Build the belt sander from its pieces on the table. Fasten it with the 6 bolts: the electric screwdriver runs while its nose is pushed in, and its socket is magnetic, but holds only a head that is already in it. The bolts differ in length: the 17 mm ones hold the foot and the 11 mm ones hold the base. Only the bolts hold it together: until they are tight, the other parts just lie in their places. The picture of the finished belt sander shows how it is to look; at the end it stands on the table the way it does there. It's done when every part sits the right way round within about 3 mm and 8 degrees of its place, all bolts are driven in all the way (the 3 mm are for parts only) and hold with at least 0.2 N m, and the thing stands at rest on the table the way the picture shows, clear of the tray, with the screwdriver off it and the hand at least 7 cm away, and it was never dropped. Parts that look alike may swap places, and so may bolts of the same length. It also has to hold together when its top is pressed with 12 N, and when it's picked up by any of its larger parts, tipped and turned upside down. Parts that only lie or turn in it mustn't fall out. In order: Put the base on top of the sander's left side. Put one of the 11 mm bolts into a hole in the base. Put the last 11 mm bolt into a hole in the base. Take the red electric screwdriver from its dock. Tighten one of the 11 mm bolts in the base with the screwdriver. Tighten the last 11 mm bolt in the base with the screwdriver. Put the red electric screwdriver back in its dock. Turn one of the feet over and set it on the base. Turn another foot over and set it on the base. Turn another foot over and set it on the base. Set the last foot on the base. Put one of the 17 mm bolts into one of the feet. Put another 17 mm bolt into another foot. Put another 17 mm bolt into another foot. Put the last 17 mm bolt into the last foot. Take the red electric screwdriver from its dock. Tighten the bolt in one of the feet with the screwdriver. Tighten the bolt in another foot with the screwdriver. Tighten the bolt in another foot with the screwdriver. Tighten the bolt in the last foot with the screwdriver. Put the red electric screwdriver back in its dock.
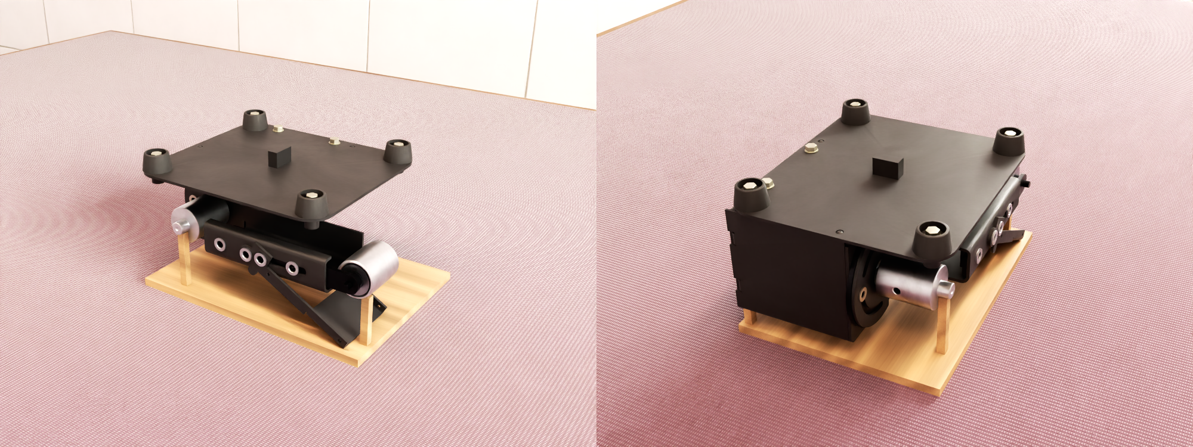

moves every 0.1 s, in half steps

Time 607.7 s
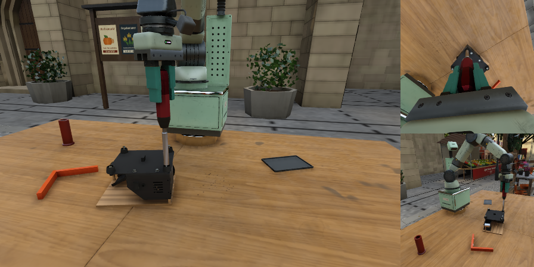C519 R480523372501600500442500419030e498423439

hold
hold
hold
hold
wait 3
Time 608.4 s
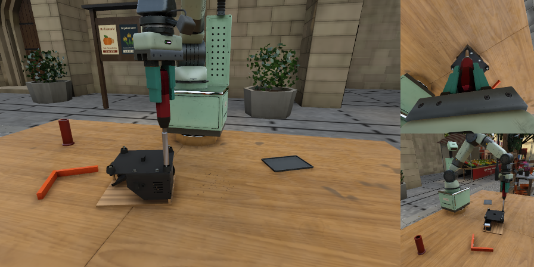C519 R480523372501600500442500419030e498423439

hold
R500502500
hold
hold
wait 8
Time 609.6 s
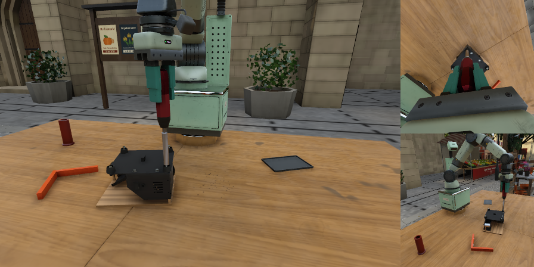C519 R480523372501600500442500419030e498423439

R498502500
hold
hold
hold
hold
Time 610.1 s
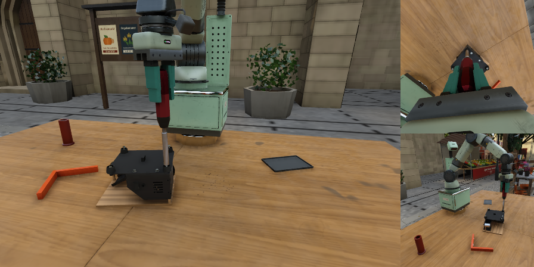C519 R479523372501600500442501419030e498423439

hold
hold
hold
hold
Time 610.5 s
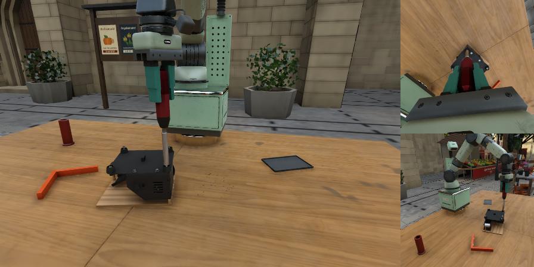C519 R479523372501600500442501419030e498423439

hold
R498502502
hold
R498502502
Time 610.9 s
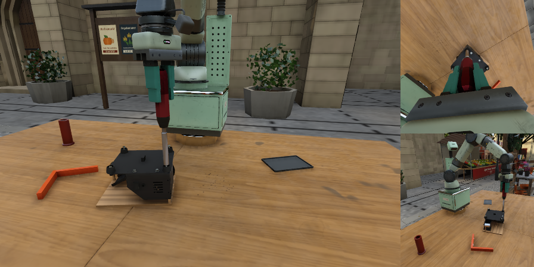C519 R479523372501600500442501419030e498423439

R498502502
hold
hold
hold
hold
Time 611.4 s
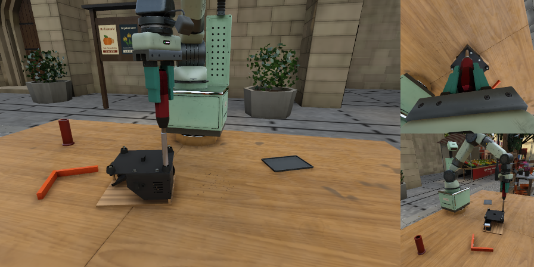C519 R479523372501600500442500419030e498423439

hold
hold
hold
hold
R502500502
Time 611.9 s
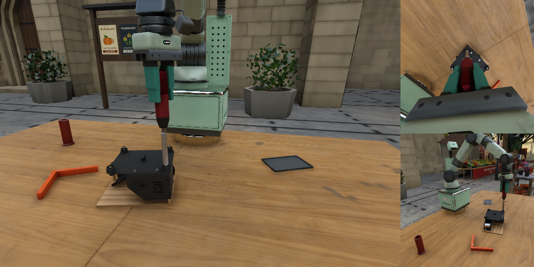C519 R479523372501600500442500419030e498423439

hold
hold
R500500502502500500500
hold
hold
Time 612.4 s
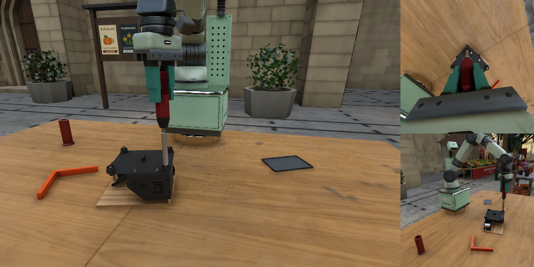C519 R479523372500600499442500419030e498422440

hold
hold
hold
R502500500
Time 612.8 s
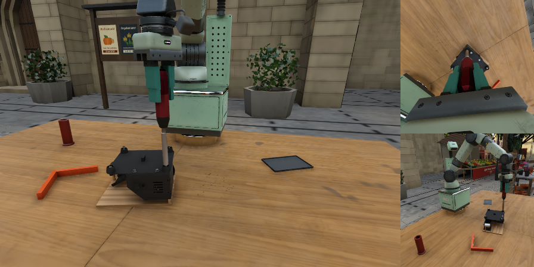C519 R479523372500600499442500419030e498422440

R504500499
hold
hold
hold
hold
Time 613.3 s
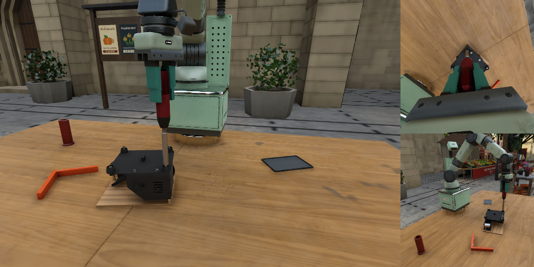C519 R480523372500600500442500419030e499423439

hold
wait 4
R502500498
hold
R502500498
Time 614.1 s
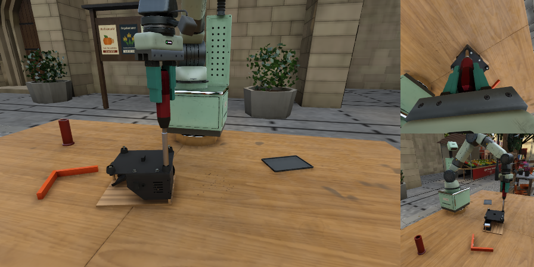C519 R480523372499600500442500419030e499423439

hold
hold
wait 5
R500500498
R499500496
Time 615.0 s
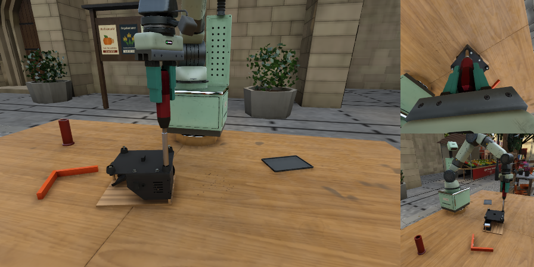C519 R480523372499600500442500419030e499423439

hold
hold
hold
hold
hold
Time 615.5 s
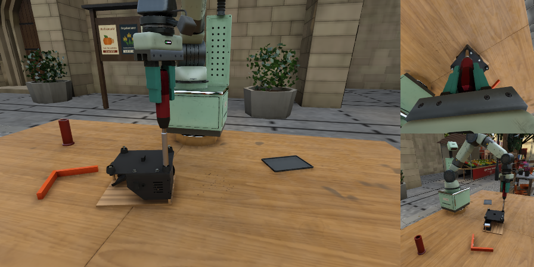C519 R480523371500600501442501419030e499423439

hold
hold
hold
R500500500
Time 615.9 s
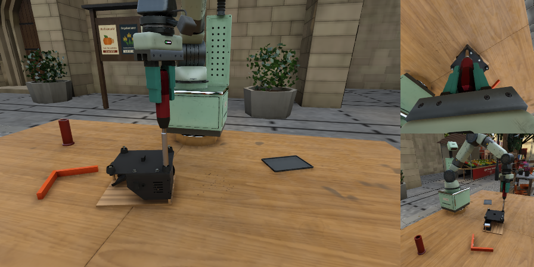C519 R480523371500600501442501419030e499423439

R498500500
R496500499
hold
hold
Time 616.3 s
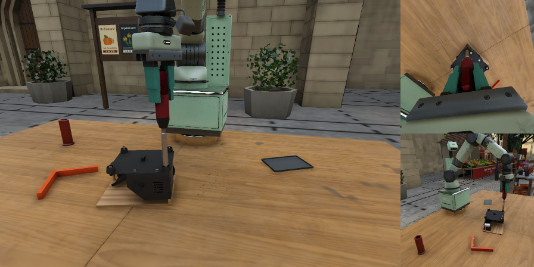C519 R479523371501600501442501419030e498423438

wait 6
R500500500
hold
hold
R500500500
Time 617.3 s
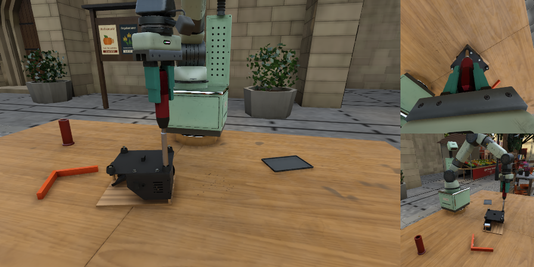C519 R479523371500600501442501419030e498423438

hold
hold
hold
hold
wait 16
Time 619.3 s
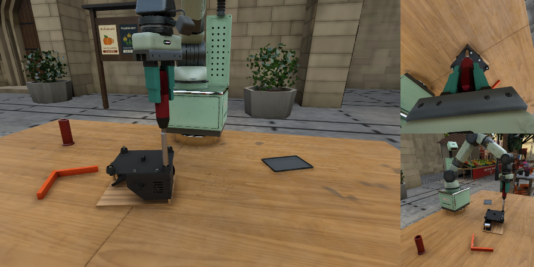C519 R479523371500600501442501419030e498423439

hold
hold
hold
hold
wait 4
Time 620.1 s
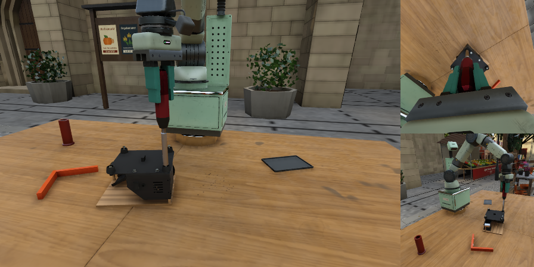C519 R479523371500600501442501419030e498423439

hold
hold
hold
hold
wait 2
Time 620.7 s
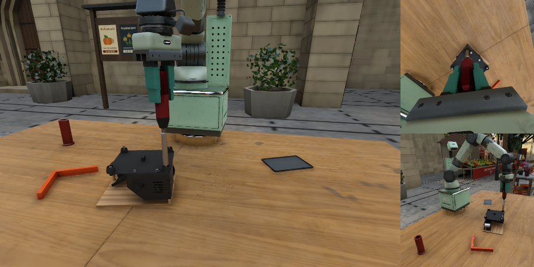C519 R479523371500600501442501419030e498423439

hold
hold
hold
hold
hold
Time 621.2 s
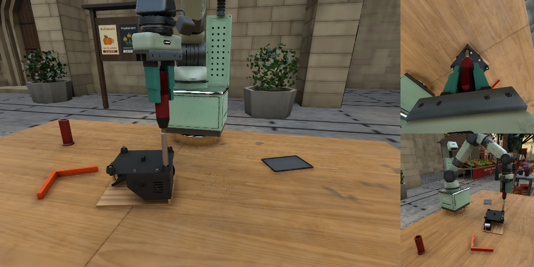C519 R479523371500600501442501419030e498423439

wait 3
R500502500
R500504500
R500508500
hold
R500508500
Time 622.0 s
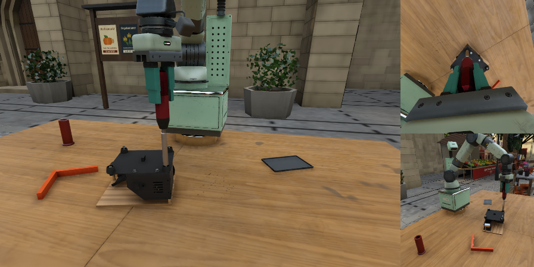C519 R479524371500600501442501419030e498423438

hold
R500508500
hold
R500508500
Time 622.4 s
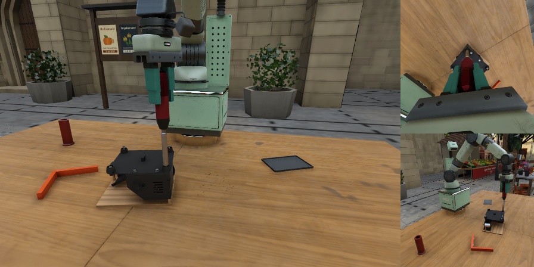C519 R479524371500600501442501419030e498423438

R500508500498502502500
R500510500
R500508500
R500508500500500500500
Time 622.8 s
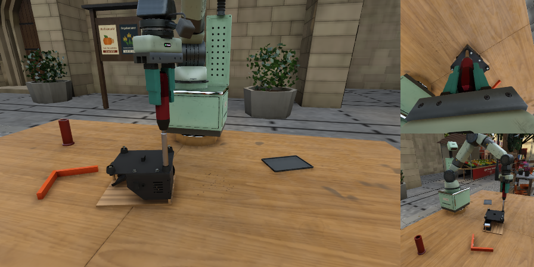C519 R479525372500600501441501419030e499423438

hold
R500508500
R500510500
hold
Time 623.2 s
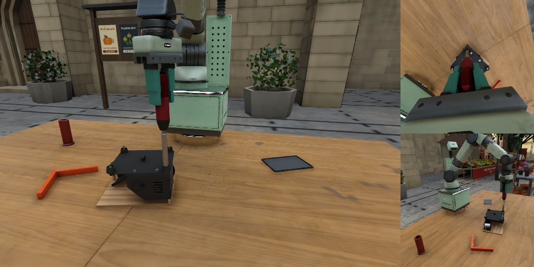C519 R479525372500600501441501419030e499424438

hold
hold
R500508500498502500500
R500510500
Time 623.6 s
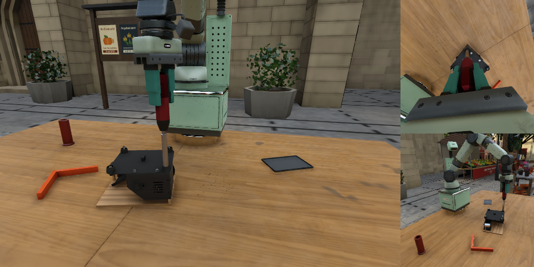C519 R479525372500600501441501419030e499424438

hold
hold
hold
R500508500
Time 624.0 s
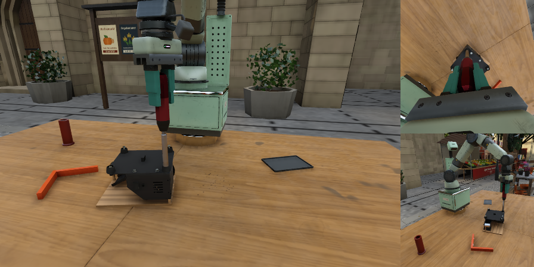C519 R479525372500600501441501420030e499424438

R500510500
hold
hold
hold
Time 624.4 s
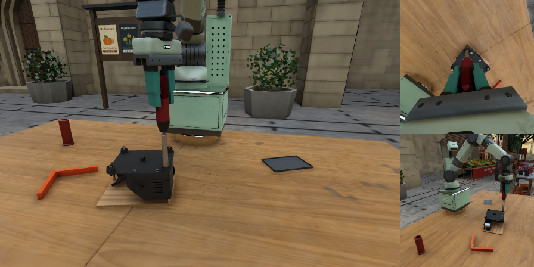C519 R479526372501600501441501420030e498424438

R500508500500502502500
hold
R500510500
hold
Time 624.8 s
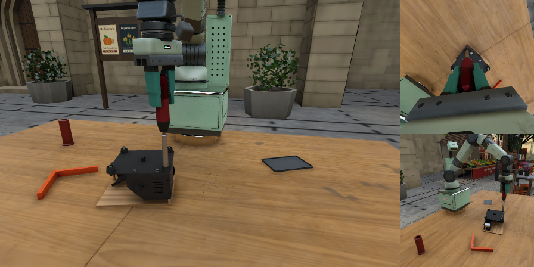C519 R479526372500600501440501420030e499424438

R500508500
hold
R500508500
hold
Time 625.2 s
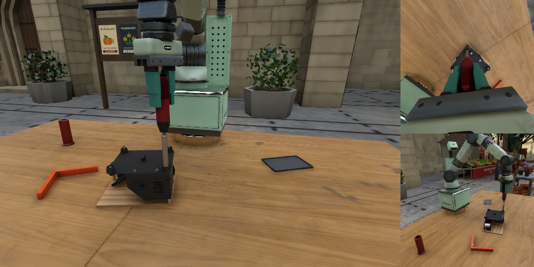C519 R479526372500600501440501420030e499424438

R500510500
R500498500500500500500
hold
hold
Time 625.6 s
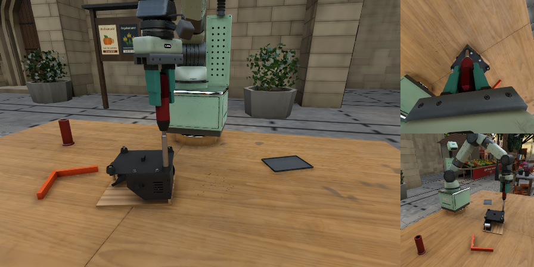C519 R479525372500600501440501420030e499424438

hold
hold
hold
hold
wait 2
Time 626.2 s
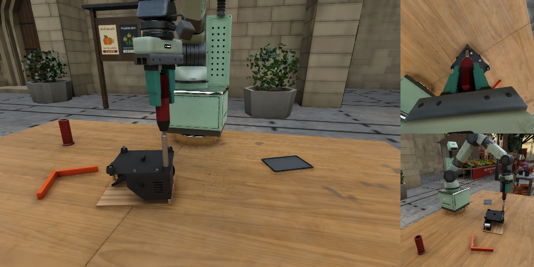C519 R479525372500600501440501420030e499424438

hold
hold
hold
hold
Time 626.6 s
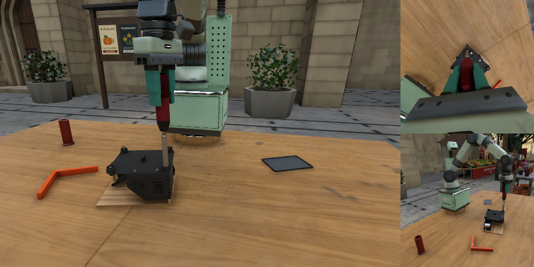C519 R479525372500600501440501420030e499424438

hold
hold
hold
hold
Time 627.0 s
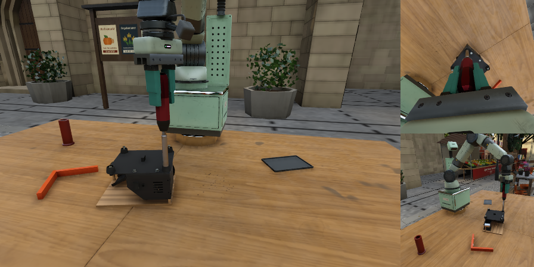C519 R479525372500600501440501420030e499424438

hold
hold
hold
hold
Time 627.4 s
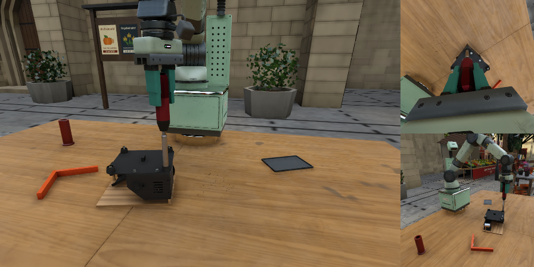C519 R479525372500600501440501420030e499424438

hold
hold
hold
hold
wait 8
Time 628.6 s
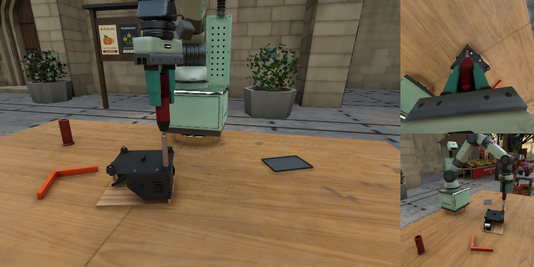C519 R479525372500600501440501420030e499424438

hold
hold
hold
hold
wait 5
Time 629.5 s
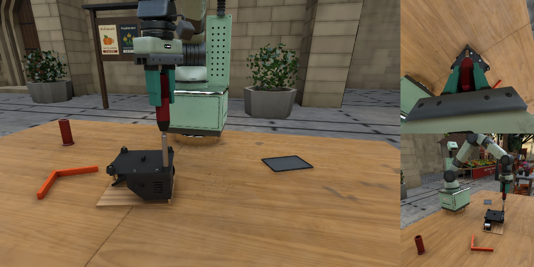C519 R479525372500600501440501420030e499424438

hold
hold
hold
hold
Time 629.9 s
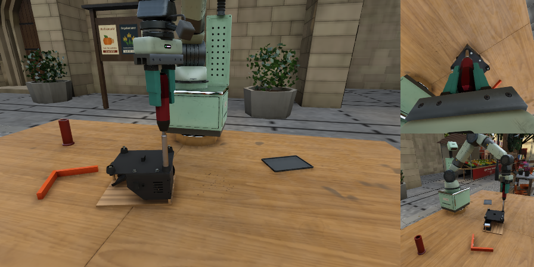C519 R479525372500600501440501420030e499424438

hold
hold
hold
hold
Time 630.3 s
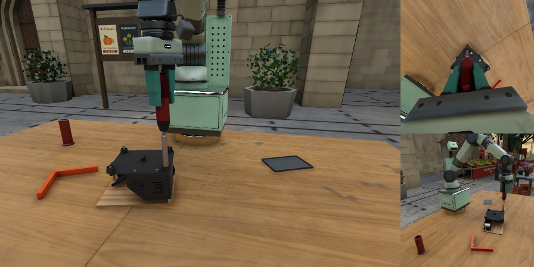C519 R479525372500600501440501420030e499424438

R500502500
R500496500
R500484502
R499472506
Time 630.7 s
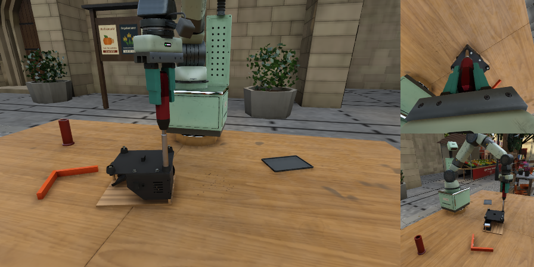C519 R479524372500600500440500420030e499423439

R495466528500498500500
R490472555500496500500
R486484577500494500500
R485496583500494500500
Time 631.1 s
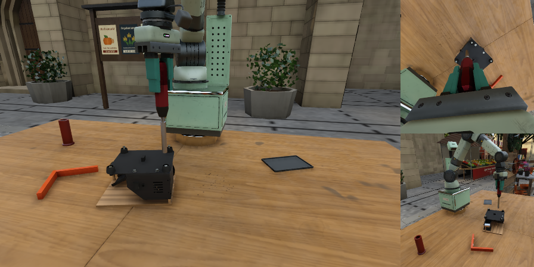C519 R477519384500600500443500418030e497417447

R486500577500494500500
R486500565500494500500
R489498547
R493498529500498500500
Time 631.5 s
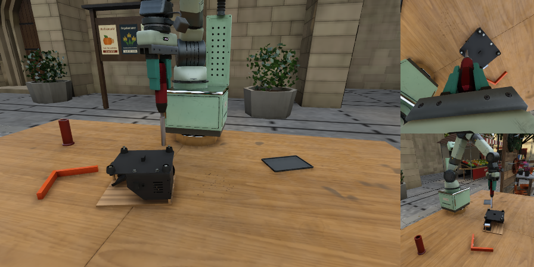C519 R475520395500600500445500416030e495412457

R496498513
hold
hold
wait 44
R502498502
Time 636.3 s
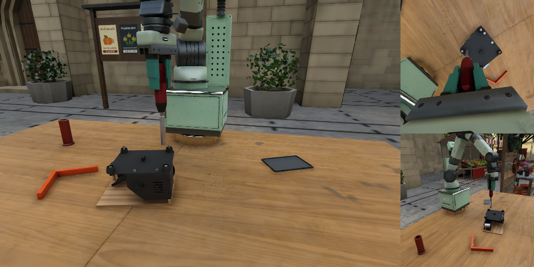C519 R474520396500600500446500416030e495411458

R507498507
R510498514
R511498518
R513498519
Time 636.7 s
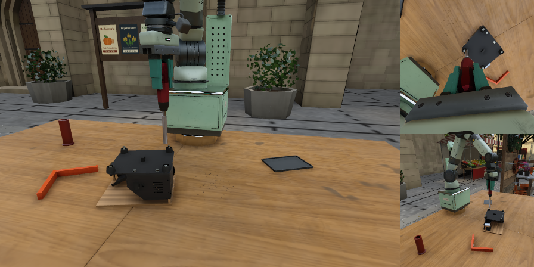C519 R475520398500600500446500416030e495410460

R512500514
R508500510
R503502505
R502506500
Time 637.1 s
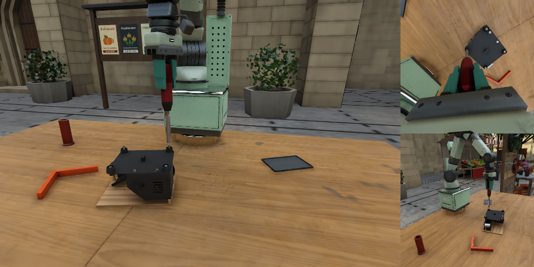C519 R478520401500600500446500416030e495410462

R500508500
R500508500
R498508502
R500506502
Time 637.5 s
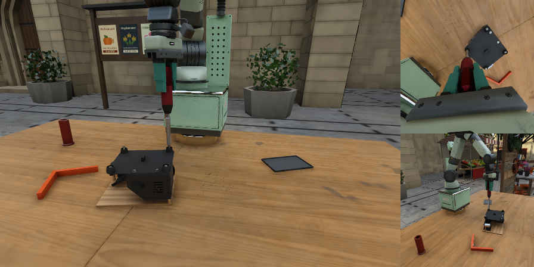C519 R477522401500600500446500416030e495410461

R500504500
R500506500
R500508500
R500508500
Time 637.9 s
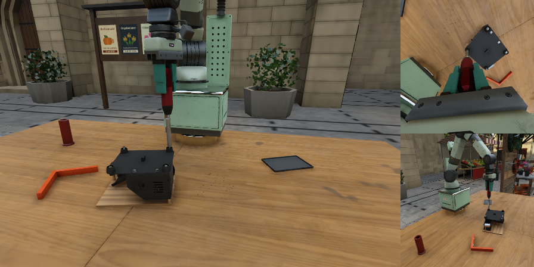C519 R477523401501600500446500416030e495410460

R500508500
R498508500
R498508500
R498508500
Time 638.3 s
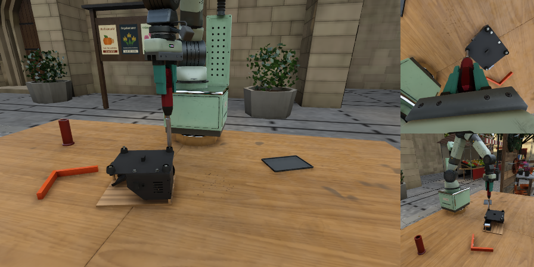C519 R477523401501600500446501416030e495411460

hold
R500506500
R500504502
R500502502
R498500502
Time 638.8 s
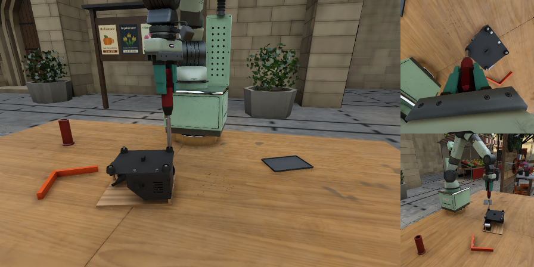C519 R478523401501600500446500416030e495410460

hold
R498502500
hold
hold
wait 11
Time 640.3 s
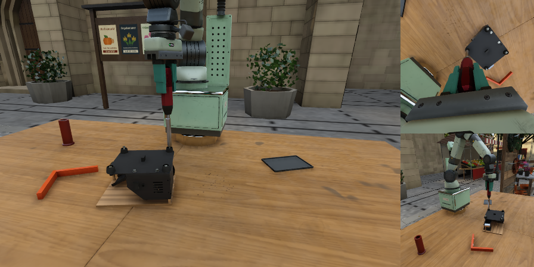C519 R477523401501600500446500416030e495410460

hold
hold
hold
hold
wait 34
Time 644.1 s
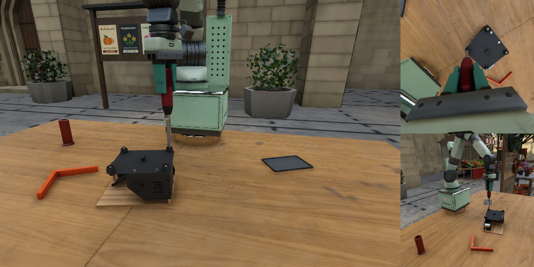C519 R477523401501600500446500416030e495410460

hold
hold
hold
hold
hold
